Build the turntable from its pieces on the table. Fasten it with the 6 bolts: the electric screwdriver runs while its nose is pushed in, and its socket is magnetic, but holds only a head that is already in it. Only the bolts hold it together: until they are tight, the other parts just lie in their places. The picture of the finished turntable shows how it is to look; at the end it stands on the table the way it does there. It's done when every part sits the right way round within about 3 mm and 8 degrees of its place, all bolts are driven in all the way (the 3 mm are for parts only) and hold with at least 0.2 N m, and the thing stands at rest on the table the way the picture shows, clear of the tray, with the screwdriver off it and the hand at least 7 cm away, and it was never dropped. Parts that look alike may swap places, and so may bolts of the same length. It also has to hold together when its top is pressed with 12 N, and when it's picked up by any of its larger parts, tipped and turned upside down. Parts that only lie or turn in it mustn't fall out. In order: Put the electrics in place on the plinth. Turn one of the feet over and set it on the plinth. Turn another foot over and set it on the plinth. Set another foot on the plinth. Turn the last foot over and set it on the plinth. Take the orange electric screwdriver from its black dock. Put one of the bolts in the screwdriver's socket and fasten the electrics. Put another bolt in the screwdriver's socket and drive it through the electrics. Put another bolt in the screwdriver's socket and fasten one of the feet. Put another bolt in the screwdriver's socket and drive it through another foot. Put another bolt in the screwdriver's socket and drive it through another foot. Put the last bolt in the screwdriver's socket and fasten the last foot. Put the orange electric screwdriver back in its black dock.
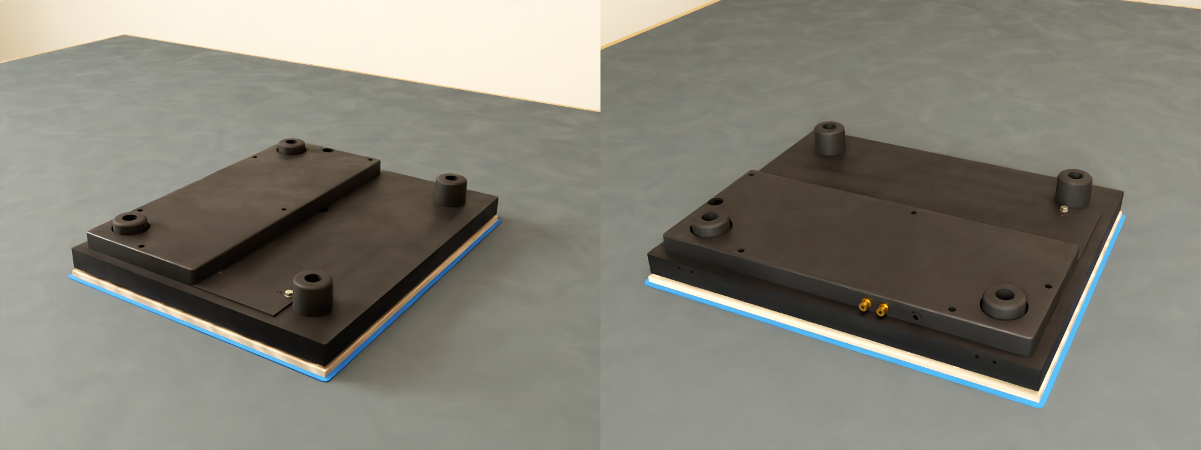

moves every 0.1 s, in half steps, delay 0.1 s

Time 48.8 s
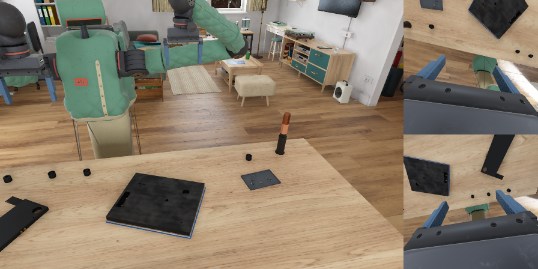C531 R376574426500600499402500480110e264572449 L483565495500600502402500480110e543565590

R499428503e506434487 L497430503e512428487
R499436503e507442485 L497436503e514432487
R496442501e507448485 L498442501e516438486
R496452501e505458483 L496452501e518448485
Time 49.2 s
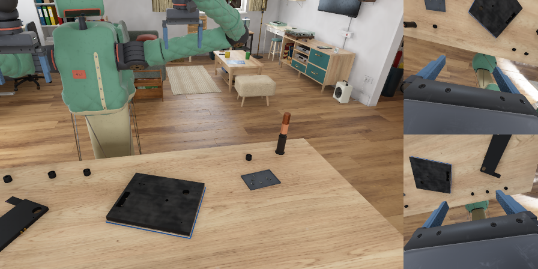C531 R376559426500600499402500480110e264558450 L483550495500600502402500480110e543552590

R496462501e505466483 L496460501e518456485
R497470503e507476483 L497468503e518464485
R497480503e507486483 L497480503e516476486
Re507496485 L497490503e514488487
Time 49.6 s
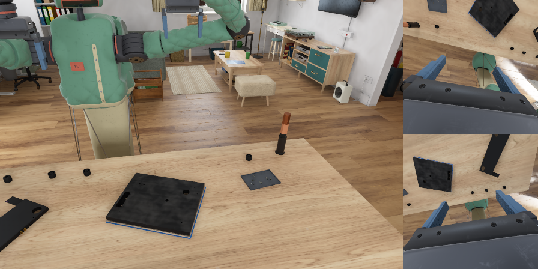C531 R376553426500600499402500480110e264552449 L483544495500600502402500480110e543546590

Le512494487
Re507504491
Le505500490
hold
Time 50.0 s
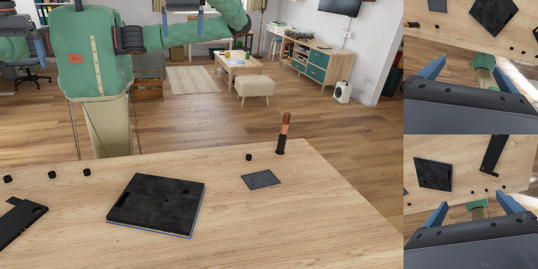C531 R376553426500600499402500480110e264552448 L483544495500600501402500480110e545544590

hold
hold
hold
hold
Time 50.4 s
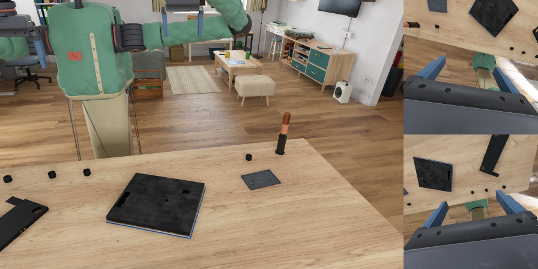C531 R376553426500600499402500480110e264552448 L483544495500600501402500480110e545545589

hold
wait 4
B500502500
B500508500
B500515500
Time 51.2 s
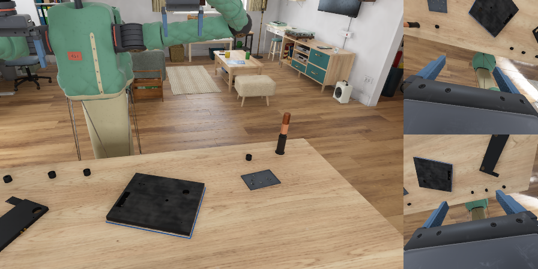C531 R376553426500600499402500480110e265552448 L484544495500600501402500480110e546545590

B499523499
B499529499
B499535500
B499542500
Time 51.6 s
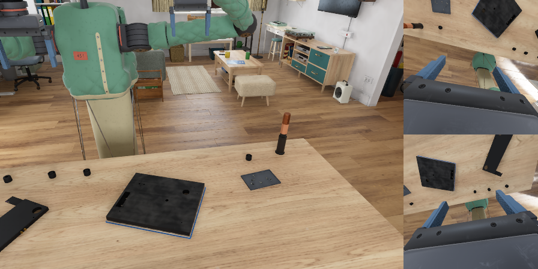C531 R386553428500600499402500480110e277552451 L494544497500600501402500480110e558545593

B500545499
B500549499
B499552500
B499552500
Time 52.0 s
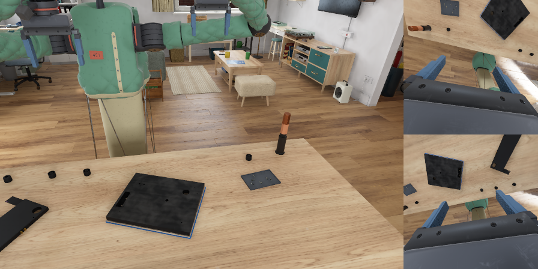C531 R405553432500600499402500480110e296552456 L513544501500600501402500480110e578545596

B499552500
B499552499
B499549499
B499546500
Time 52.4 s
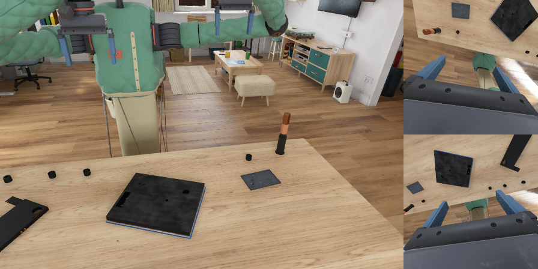C531 R429553437500600499402500480110e317552460 L537544506500600501402500480110e599545600

B499541500
B499536500
B499531500
B500524500
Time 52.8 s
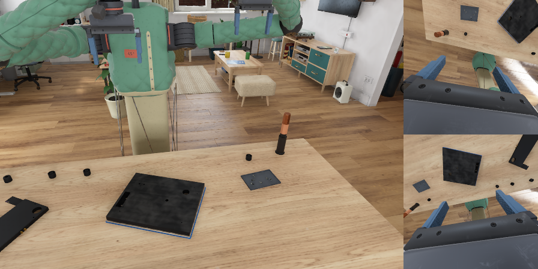C531 R442553440500600499402500480110e331552464 L550544509500600501402500480110e614545603

B500518500
B500510500
hold
hold
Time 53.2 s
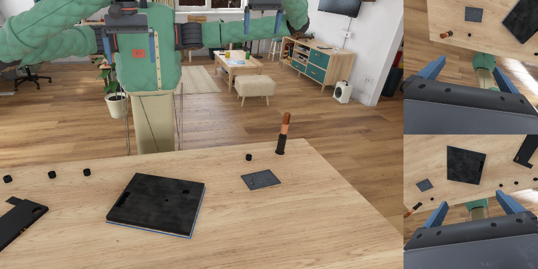C531 R449553442500600499402500480110e336552465 L557544510500600501402500480110e618545603

hold
hold
hold
hold
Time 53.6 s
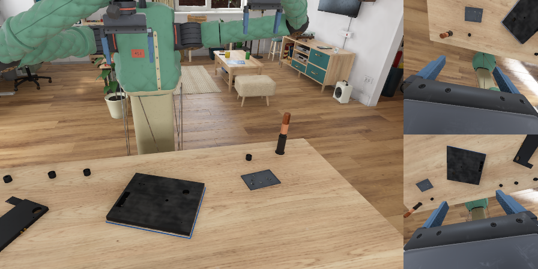C531 R448553441500600499402500480110e337552465 L556544510500600501402500481110e618545604

hold
hold
hold
L494496502
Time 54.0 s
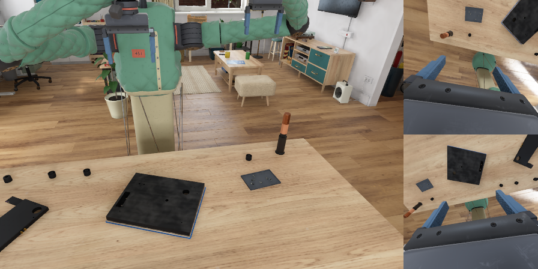C531 R448553442500600499402500480110e336552465 L557544510500600501402500480110e618545604

hold
hold
hold
hold
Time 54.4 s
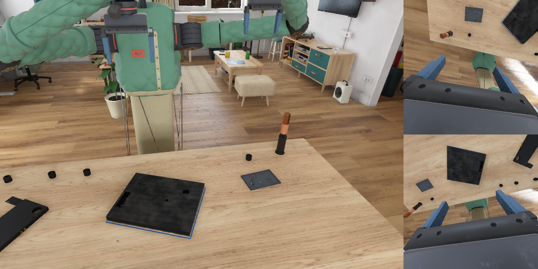C531 R448553441500600499402500480110e336552465 L556544510500600501402500480110e618545604

hold
hold
hold
hold
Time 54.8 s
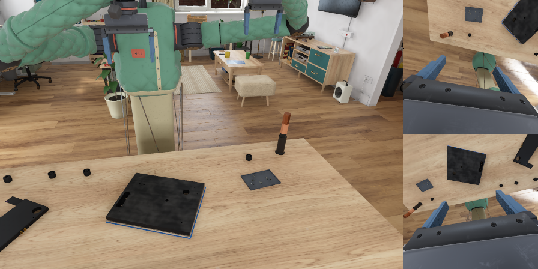C531 R448553442500600499402500480110e336552465 L556544510500600501402500480110e618545604

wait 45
R494500502500502500500
R490504501500504500500e496494501
R481516500500510500500e477480508
R465530497500518500500e455468516
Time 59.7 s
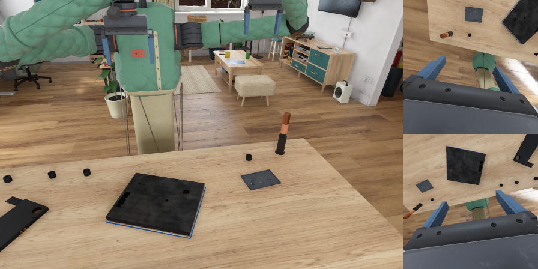C531 R447555441500600499401500484110e333549466 L556544510500600502402500480110e618545604

R450548496500526500500e436460524
R441558495499532498500e428452531
R434570493499538498500e428470531
R433574491500538500500
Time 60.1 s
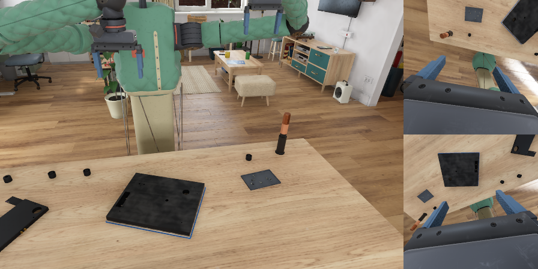C531 R435567440500600498400500507110e317540472 L556544510500600501402500480110e618545604

R433576491500538500500e446534517
R432578494500540500500
R430576495500540500500
R429578497500540500500
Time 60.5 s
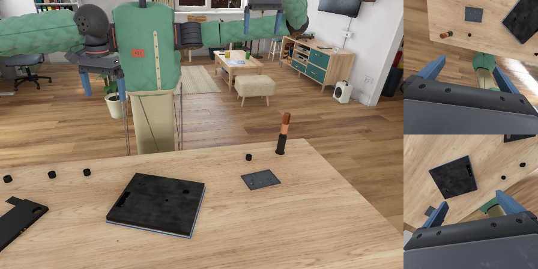C531 R422585438499600498406500535110e303548477 L556544510500600502402500480110e618545604

R430574495499538498500
R430576495499538498500e452536525
R434576493500540500500
R436574493500540500500
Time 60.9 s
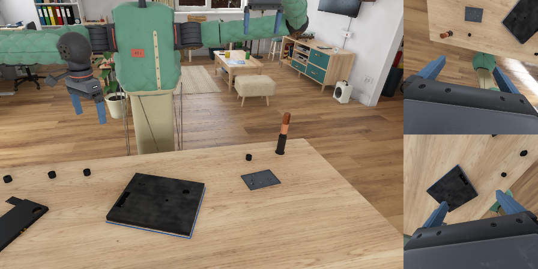C531 R408601436499600498420501560110e291555484 L556544510500600501402500480110e619545604

R435576491500540500500
R432576488500540500500
R431578490500540500495
R432578492500538500500
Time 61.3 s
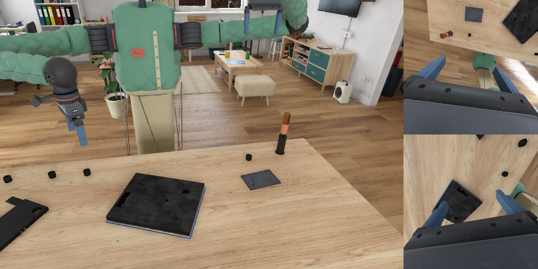C531 R394618434499600499441500581110e281563491 L556544510500600501402500480110e619545604

R430580495500538500472e467530528
R434576493498538501500 Le498502488
R433574491498540501476e472526524
R433578491500540500500 Le497510484
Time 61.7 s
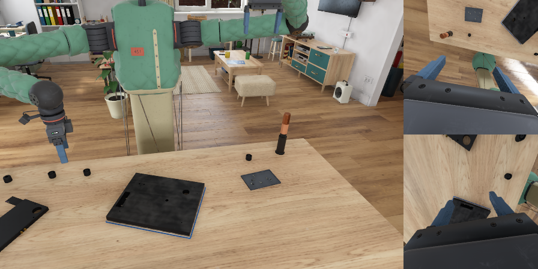C531 R378638432498600499471501596060e273569498 L556544510500600501402500480110e618547604

R433570490500540500477
R434576493500538500500
R431584497500538500490
R434574493497538499500
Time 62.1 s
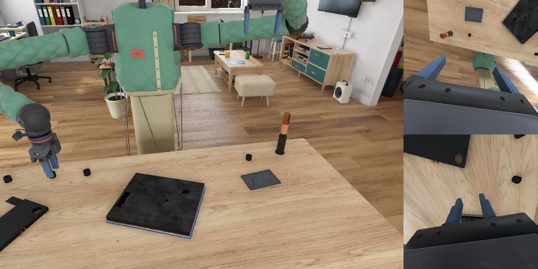C531 R366652430498600500495500600030e267574504 L556544510500600501402500480110e618545604

R432576492498540501500
R434574493500538500500
R440568493500536500500
R450556496498530501500
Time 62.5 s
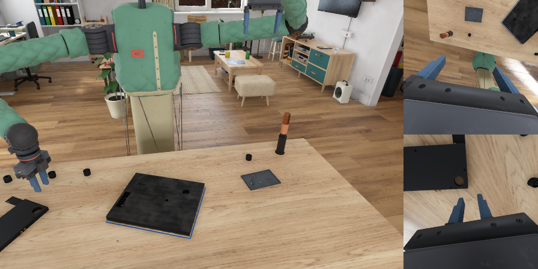C531 R353668428498600500523500597030e262579510 L556544510500600501402500480110e618545604

R465538497498520501500
R478524497500512500500
R487510498500508500500
hold
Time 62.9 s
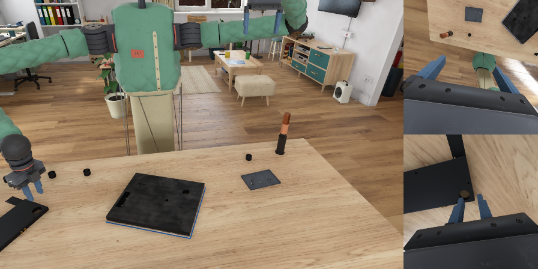C531 R347675427498600500534501594030e261581512 L556544510500600501402500480110e618545604

hold
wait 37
R501498502
R501504502
R503512501
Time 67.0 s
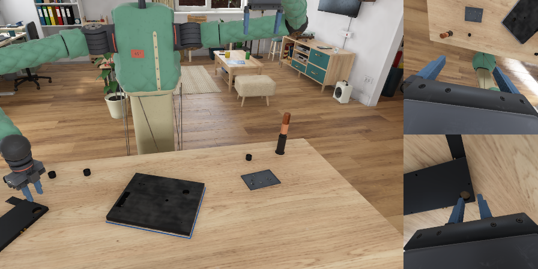C531 R347675427498600500534501594030e261581512 L556544510500600501402500480110e618545604

R506526500
R509534497
R509536497
R508532499e519512481
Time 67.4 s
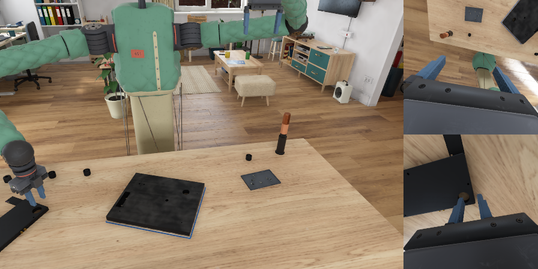C531 R349682426498600500534501594030e264584509 L556544510500600501402500480110e618545604

R503526503
R501520502
R499520503
R500516500
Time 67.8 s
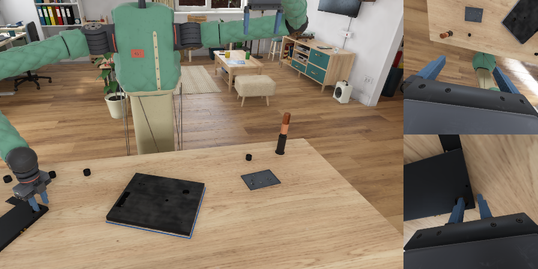C531 R350687426498600500534501594030e265586508 L556544510500600501402500480110e618545604

R500512500
R499506503
hold
R499498503
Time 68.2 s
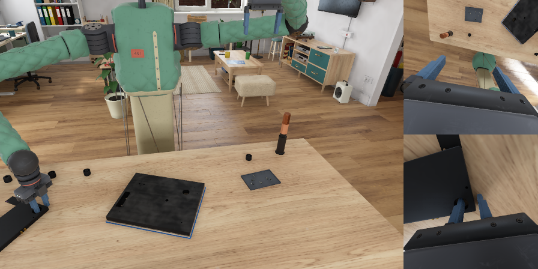C531 R350689426498600500534501594030e265586508 L556544510500600502402500480110e618545604

R499498503498500501470
hold
hold
hold
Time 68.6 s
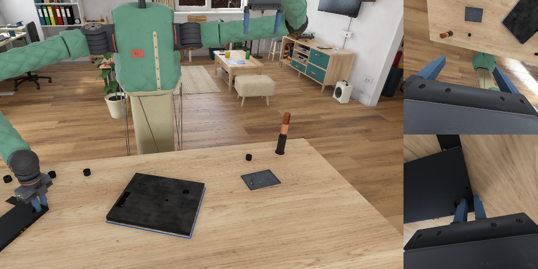C531 R350689426498600499534501594015e265587508 L556544510500600501402500480110e618545604

hold
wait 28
R500496500 L496500501
R500492500 L493504498
R501482502 L483512489
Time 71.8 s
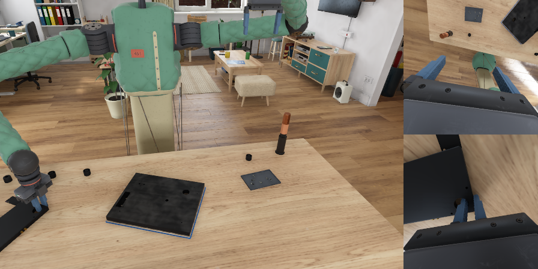C531 R350689426498600499534501594015e265586508 L556545509500600501402500480110e618545604

R501470502 L469524479499498503500
R503458503500496500500 L455538467499498504500
R511450507500492500500 L446546455499498504500
R524452513498486501500 L440554449499496504500
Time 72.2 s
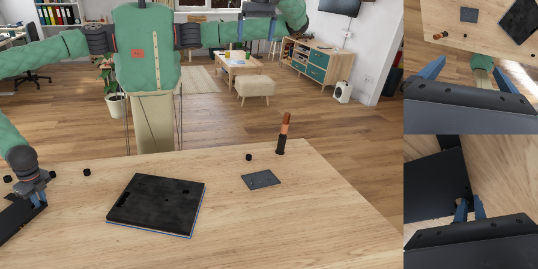C531 R351682427498600500532501595015e264584509 L547552502498600501402498479110e617545597

R539462520498478501500 L437558448499496504500
R550476527500470500500e519494476 L436560450498496505500
R557486531500464500500 L438560450498498505500e483502434
R562490531498462501500 L439560451498498505500
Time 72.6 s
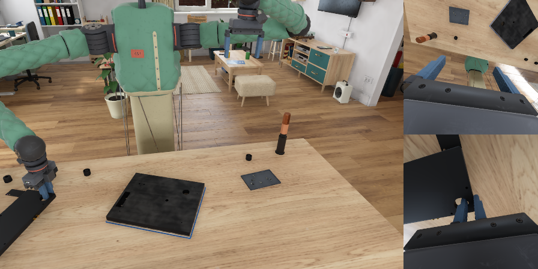C531 R362677433499600499508501600015e266582506 L533567489494600501403494477110e615546585

R564494533498460501500 L438560450498496507500
R562496533500462500500 L440558449
R564496533500462500500 L439558447499496504500
R561496530500462500500 L439558447498496505500e472512427
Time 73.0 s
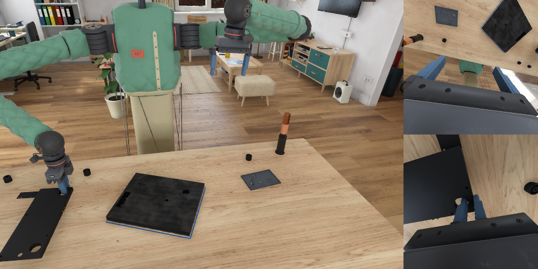C531 R374676438499600499483501599015e271583501 L521578479491600501404492474110e611548571

R564494531500462500500 L436560450498496507500
R564492533498462501500e540502463 L437560452
R564494533497462499500 L439558451498498505500
R564494533499460498500 L439556451498496505500
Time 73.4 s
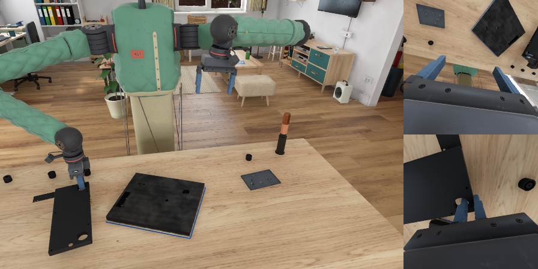C531 R387676445499600498455501589015e278584495 L508592468487599500405488472110e605551557

R562496533500462500500 L439554451498496505500
R562494531498462501500 L438556450498498505490e460522427
R562496531497462499500 L440556449498498505500
R564496533499460498500 L438558450498496505481
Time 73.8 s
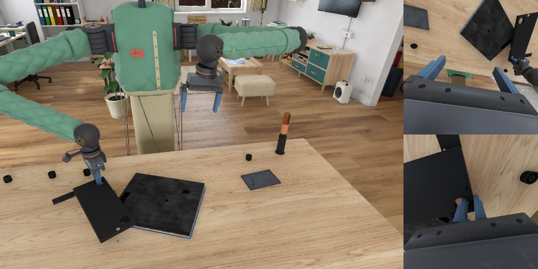C531 R401675451499600498432501573015e286583489 L495604456484599499406484470100e597555543

R563498535500462500500 L439562451498496507500
R564494531499462498500 L440556449498496505492e450534437
R566496532499462498500e555512464 L438558450498496505500
R565498535500462500500 L435558448499496504497
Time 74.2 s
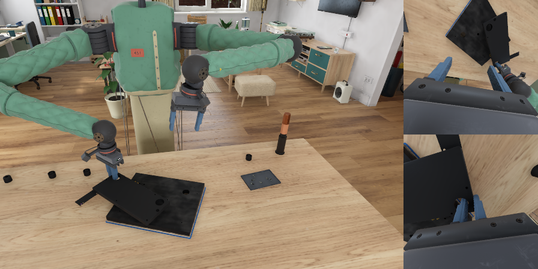C531 R414676458500600499414501550015e296586482 L482618445480598498407481467083e588562531

R564494531497462499500 L437554446498496505500
R557498531499464498500 L437560448498498505500
R549496525499472498500 L441556451498498505500e440540445
R539494520499478498500 L442552456498496505500
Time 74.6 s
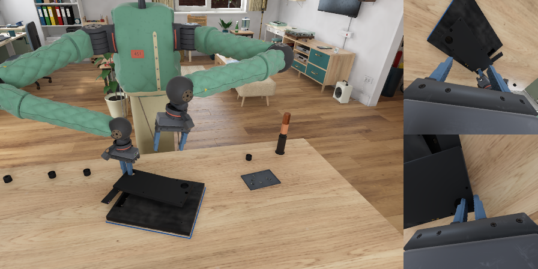C531 R426676463500600498404501527015e306586476 L469630433477597497409477466080e577569519

R524496513499486498500 L451544462
R511496507 L463532473499498503500
L480516484
L490506495
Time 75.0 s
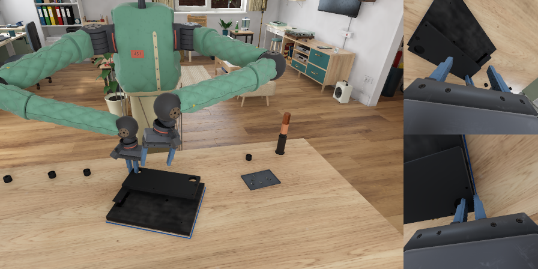C531 R429676465501600499402501521015e309586475 L461638427475597497410476464080e569574513

hold
hold
hold
L501498502
hold
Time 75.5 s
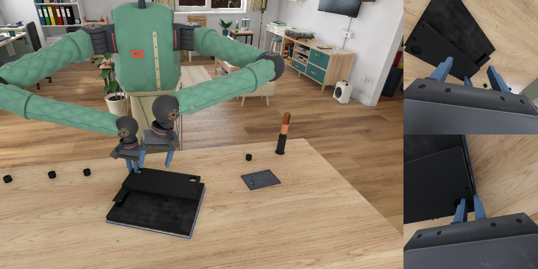C531 R429676465501600498402501521015e309587475 L460638427475597496410476464080e569574513

hold
L501496502
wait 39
R501498502
R503502501
R504508501
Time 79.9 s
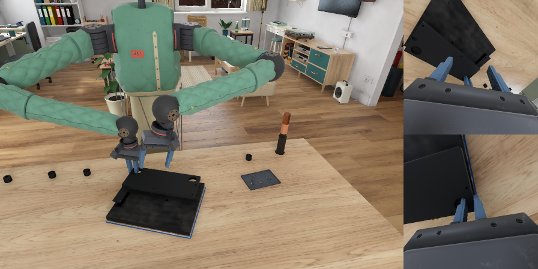C531 R430676465501600499402501521015e309587475 L460638427475597496410476464080e569574513

R506512500498498501500
R506514500
R507514502
R505512502
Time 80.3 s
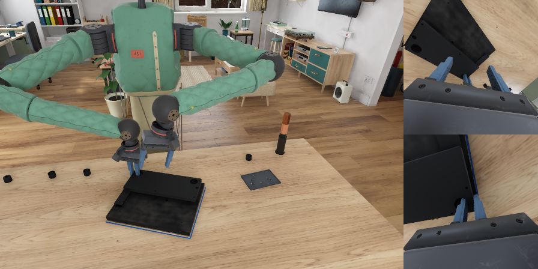C531 R431680464500600498402501520015e311589474 L460638427475597496410476464080e569574513

R503510503
R501506502
R501504502
R501502502
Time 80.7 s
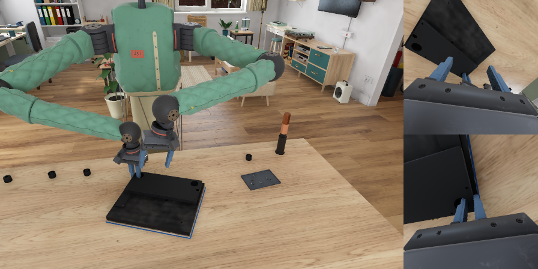C531 R431682464500600498402501520015e311590474 L460638427475597496410475464080e569574513

R501502502
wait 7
R501498502
R501500502
hold
R501502504
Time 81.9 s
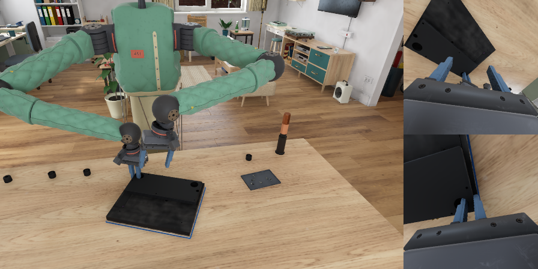C531 R431683464500600498402501520015e312590475 L460638427475597496410476464080e569574513

hold
R501496502
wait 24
R503496503
hold
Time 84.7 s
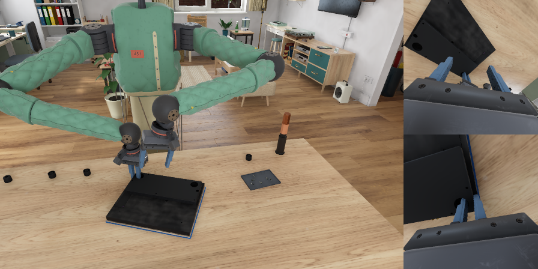C531 R431683464500600498402501520015e312590474 L460638427475597496410475464080e569574513

R501496504501500497500
hold
hold
R501498502500500500500
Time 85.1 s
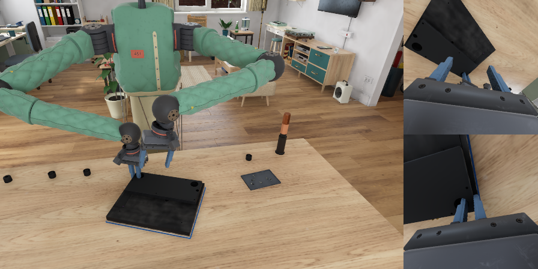C531 R431682465501600498402501521015e311590475 L460638427475597496410476464080e569574513

hold
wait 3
R501498502
R501500502
hold
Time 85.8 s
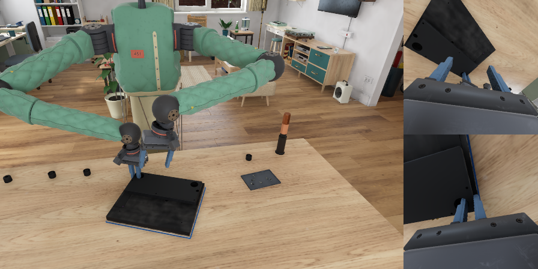C531 R431683465500600498402501521015e311591475 L460638427475597496410475464080e569574513

R501500504
R501496502
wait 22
R501496502499500498515
R501498504500500500500
hold
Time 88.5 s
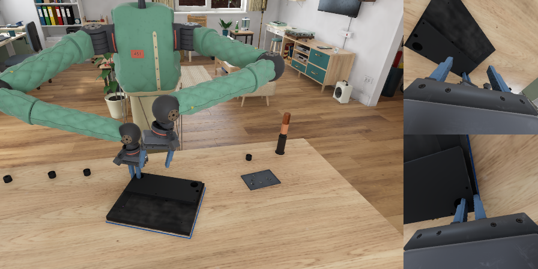C531 R431683464501600499402501521021e311591475 L460638427475597496410475464080e569574513

hold
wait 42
R501496502
R502492499
R502486499
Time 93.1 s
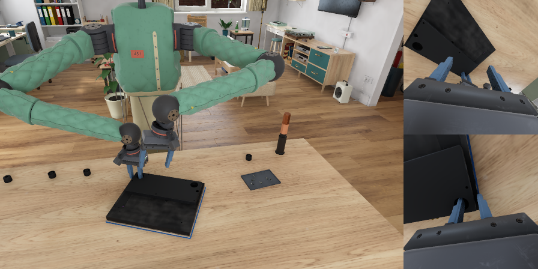C531 R431683465500600499402501521030e312590475 L460638427475597496410475464080e569574513

R501478502
R495470504
R485464505498496501500
R469466509498492501500
